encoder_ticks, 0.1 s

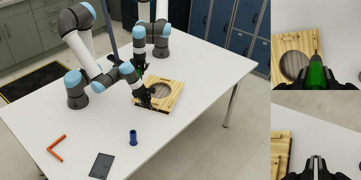R joints 4 2 134 164 80 -16, 531 -211 144, 45 20 -87, 38 -93 -2, 6. L joints 49 11 95 107 90 -26, 329 -90 227, 1 -1 -100, -97 -26 -1, 30. Camera 1286 -1002 1202, -56 51 -65, 69 72 -3
2094,2069,3575,3914,2960,1872,6,2602,2179,3132,3267,3072,1748,30

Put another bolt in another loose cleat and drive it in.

2095,2069,3575,3914,2960,1872,5,2601,2178,3139,3275,3072,1745,18
